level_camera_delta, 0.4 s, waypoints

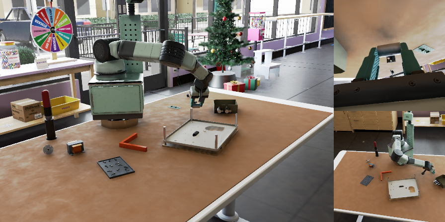R 154 524 1803, -12 83 54, -98 -3 -17, 43. Camera 572, -1 30 95, 100 2 0

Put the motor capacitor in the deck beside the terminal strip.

R482487473442502495490
